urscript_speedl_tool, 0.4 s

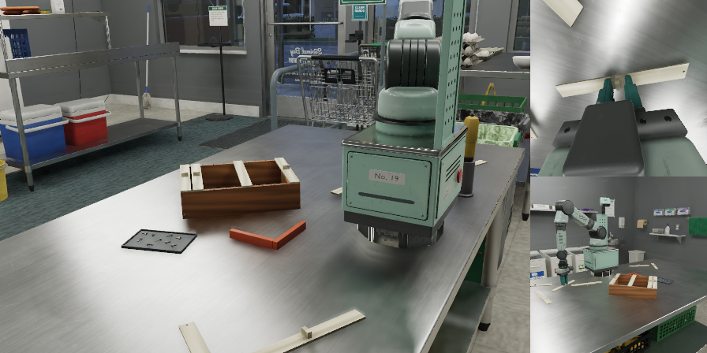R 421 495 1498, 0 100 0, 0 0 -100, 23. Camera 513, -1 31 95, 100 3 0

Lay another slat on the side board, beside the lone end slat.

speedl(in_tool([0.000, 0.000, -0.002, 0.00, 0.00, 0.00]), a=5)
rq_move(255)
